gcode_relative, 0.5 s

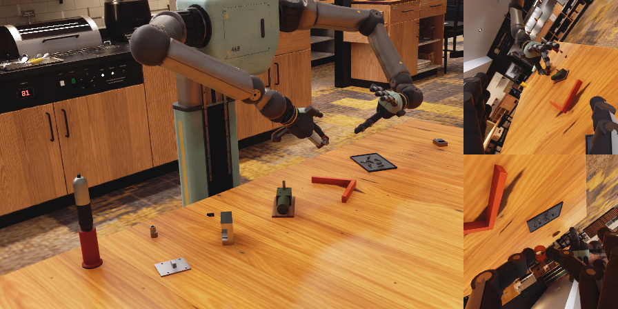R 447 -11 143, 4 81 -58, -78 39 49, 12, tips 0 -16 144, 23 78 145, 0 13 146, -23 77 145. L 443 213 170, 0 -100 0, -50 0 -86, 126, tips 0 75 145, 23 -74 146, 0 -74 146, -23 -74 146. Base. Camera 1540 -1262 660, -73 60 -32, 65 76 -6

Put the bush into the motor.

T1 G91 G1 X6.6 Y-112.7 Z-21.4 A-33.6 B3.8 C-5.1 S0.2
